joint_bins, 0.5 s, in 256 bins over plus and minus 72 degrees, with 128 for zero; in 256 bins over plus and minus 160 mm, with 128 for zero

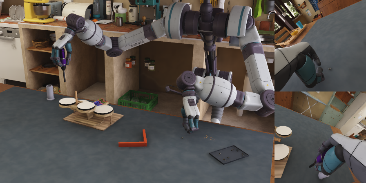R joints 28 62 31 105 54 -88 21, 601 -694 1020, 2 3 -100, 92 -40 0, 25, tips 24 35 153, 33 80 155, 9 81 154. L joints 67 28 -55 115 8 -115 92, 670 93 797, 4 -1 -100, -74 -67 -2, 0, tips 24 -44 134, 27 -72 136, 9 -54 93. Torso joints 418. Base. Camera 2017 472 1547, -84 -41 -37, -44 90 0

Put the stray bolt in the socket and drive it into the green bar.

139 132 111 140 143 129 123 21 127 127 128 128 128 128 128 128 128 128 127 126 127 128 127 131 0 128 128 128 128 128 128 128 128 128 128 128 128 128
